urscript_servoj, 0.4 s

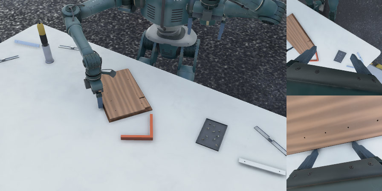R joints 85 38 -100 83 -92 77 -84, 523 -210 776, 0 0 -100, 77 63 -1, 110. L joints 116 52 -76 110 -60 115 -113, 354 220 1100, 1 0 -100, -1 100 0, 110. Torso joints 300. Base. Camera 1378 278 1692, -70 -21 -68, -30 95 1
servoj([1.4910, 0.6621, -1.7382, 1.4539, -1.6140, 1.3504, -1.4615]) # right
rq_move(0) # right
servoj([2.0287, 0.9050, -1.3271, 1.9230, -1.0536, 2.0102, -1.9683]) # left
rq_move(0) # left
set_torso([0.300])
set_base([0.000, 0.000, 0.0000])

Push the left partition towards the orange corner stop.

servoj([1.5001, 0.6633, -1.7297, 1.4437, -1.5986, 1.3658, -1.4862]) # right
set_base([0.000, 0.000, -0.0001])
